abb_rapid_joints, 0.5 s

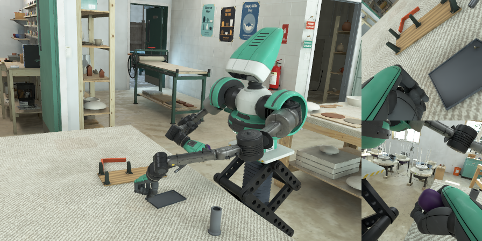R joints 32 41 -43 117 108 -76 -38, 270 -10 117, -53 29 -80, -3 93 37, 0, tips 36 63 103, 20 35 71, 5 36 68, -9 33 63, -22 32 60. L joints 82 22 -88 50 116 -59 -68, 613 69 36, 0 0 -100, -11 99 0, 0, tips 21 -44 81, 18 -48 124, 6 -43 74, -10 -40 66, -22 -39 60. Torso joints 226. Base. Camera 1129 1177 686, -49 -84 -25, -87 49 5
T_ROB_R: MoveAbsJ [31.8,41.5,-42.6,117.0,107.9,-76.3,-38.0], vmax, fine, tool0;
T_ROB_R: g_MoveTo 0.0;
T_ROB_R: Set_thumb [35.5,62.8,103.2];
T_ROB_R: Set_index [19.7,35.2,71.3];
T_ROB_R: Set_middle [5.5,36.2,68.1];
T_ROB_R: Set_ring [-9.2,32.7,62.7];
T_ROB_R: Set_little [-22.2,31.6,59.6];
T_ROB_L: MoveAbsJ [82.3,21.8,-87.6,50.2,115.5,-59.1,-67.7], vmax, fine, tool0;
T_ROB_L: g_MoveTo 0.0;
T_ROB_L: Set_thumb [20.6,-43.9,80.5];
T_ROB_L: Set_index [17.7,-47.5,124.5];
T_ROB_L: Set_middle [5.7,-43.5,73.9];
T_ROB_L: Set_ring [-9.6,-39.9,66.0];
T_ROB_L: Set_little [-22.2,-39.2,59.8];
Set_torso [226.3];
Set_base [0.0,0.0,0.0];

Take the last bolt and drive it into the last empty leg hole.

T_ROB_R: MoveAbsJ [31.8,41.7,-42.3,117.1,108.0,-76.4,-38.3], vmax, fine, tool0;
T_ROB_R: Set_thumb [34.2,64.9,102.2];
T_ROB_R: Set_index [21.5,45.4,54.5];
T_ROB_R: Set_middle [6.6,45.4,56.3];
T_ROB_R: Set_ring [-10.6,44.6,55.5];
T_ROB_R: Set_little [-22.0,39.8,49.6];
T_ROB_L: MoveAbsJ [82.4,21.6,-87.7,50.0,115.4,-59.1,-67.5], vmax, fine, tool0;
T_ROB_L: Set_thumb [20.6,-44.0,80.6];
T_ROB_L: Set_index [17.7,-47.5,124.7];
T_ROB_L: Set_middle [5.7,-43.5,74.0];
T_ROB_L: Set_ring [-9.6,-39.9,66.1];
Set_base [-10.2,38.8,-0.1];
